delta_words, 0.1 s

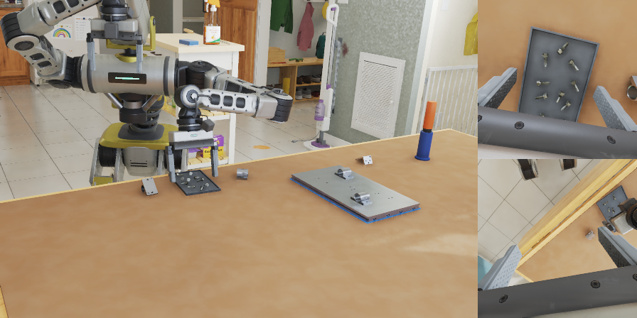R -313 231 1325, 0 100 0, 100 0 1, 110. L -98 499 1253, 11 97 -24, -90 0 -43, 110. Base. Camera 1285, 2 34 94, 100 -4 0

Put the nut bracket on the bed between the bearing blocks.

R down 1 L left 2 up 24 tipnear 3 cw 1 tipleft 1 B500500500
